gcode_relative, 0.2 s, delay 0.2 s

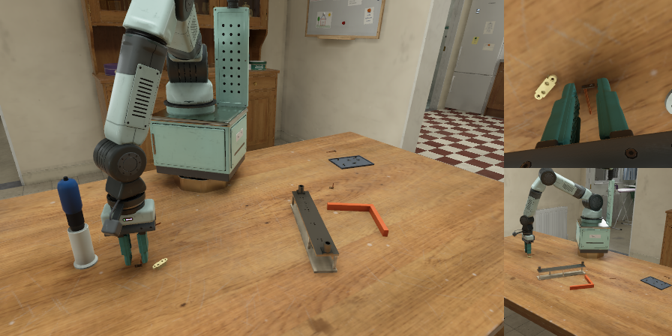R 447 28 31, -1 0 -100, 46 -89 0, 22. Camera 911 387 472, -89 -21 -40, -24 97 2

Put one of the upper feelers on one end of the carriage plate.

G91 G1 X-0.1 Y0.2 Z-3.8
